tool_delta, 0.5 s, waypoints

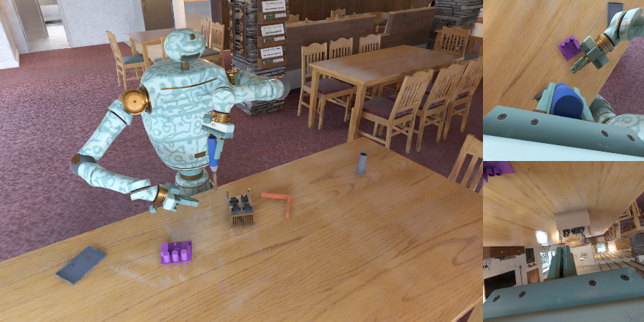R -193 787 997, 85 48 23, -28 3 96, 3. L -113 588 1021, -22 94 -27, -77 0 64, 32. Base. Camera 930, -1 52 85, 100 2 0

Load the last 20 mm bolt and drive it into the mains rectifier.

R460504561501485504497 L500500499500500500468
